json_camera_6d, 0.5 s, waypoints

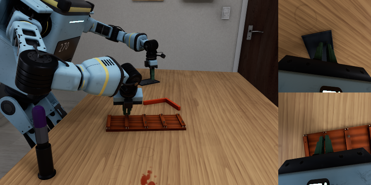R -52 79 976, -8 66 75, 99 -3 13, 6. L 86 -97 1525, 6 94 33, 19 32 -93, 14. Base. Camera 431, 1 -95 -32
{"right": {"position": [-0.052, 0.079, 0.976], "rotation": [-0.102, -0.751, 0.652, 0.992, -0.025, 0.126], "gripper": 0.006}, "left": {"position": [0.086, -0.097, 1.525], "rotation": [0.979, -0.121, 0.164, 0.194, 0.316, -0.929], "gripper": 0.014}, "base": [0.000, 0.000, 0.000]}

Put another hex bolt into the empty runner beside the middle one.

{"right": {"position": [-0.052, 0.086, 0.979], "rotation": [-0.102, -0.751, 0.652, 0.992, -0.025, 0.126], "gripper": 0.021}, "left": {"position": [0.086, -0.097, 1.525], "rotation": [0.979, -0.121, 0.164, 0.194, 0.316, -0.929], "gripper": 0.014}, "base": [0.000, 0.000, 0.000]}
